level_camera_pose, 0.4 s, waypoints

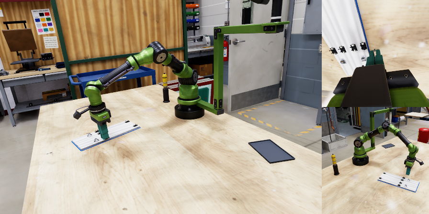R -288 429 889, 4 100 8, 64 3 -77, 6. Camera 473, -3 33 94, 100 8 0
R428607472504600508564503423006

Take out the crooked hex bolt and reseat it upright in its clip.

R423608478504600507565503424000
